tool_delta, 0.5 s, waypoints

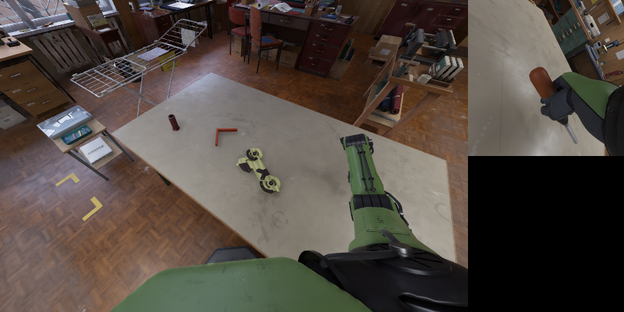R 546 653 332, -13 96 -26, 98 7 -20, 2, tips 15 44 122, 24 62 123, 6 60 123, -10 44 56. Base. Head -5 54. Camera 1475, 0 81 59, 100 0 0

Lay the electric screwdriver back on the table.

R462578537493500516498t501517493i499494499m499490494r500499500 B500500500
